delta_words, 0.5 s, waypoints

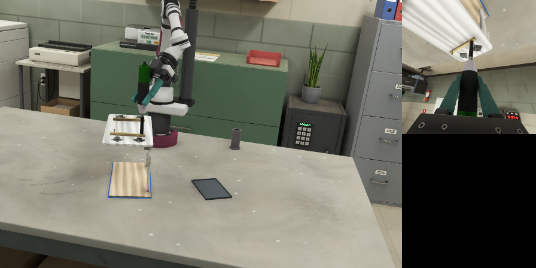R -158 355 1333, -43 70 -57, 80 0 -61, 36. Camera 669, 3 32 95, 100 -9 0

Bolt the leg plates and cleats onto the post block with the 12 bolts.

R right 4 down 1 near 2 ccw 17 close 10
